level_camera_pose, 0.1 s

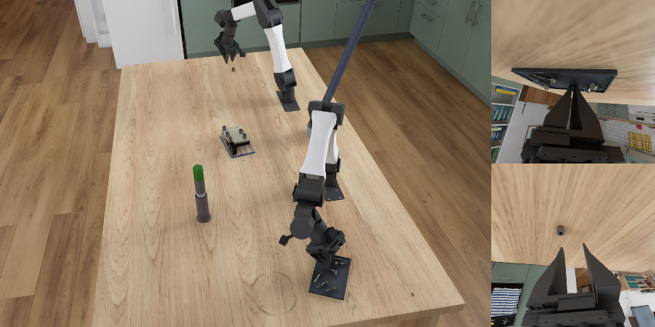R -116 1000 2187, -25 93 27, -74 0 -67, 34. L 194 1047 896, 50 77 -40, 63 0 78, 4. Camera 1064, -2 60 80, 100 4 0
R471750797475593527426500433034 L549762474550577460563500578004

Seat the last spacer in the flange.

R475752800477593529422500437034 L548762474550577460563500578000
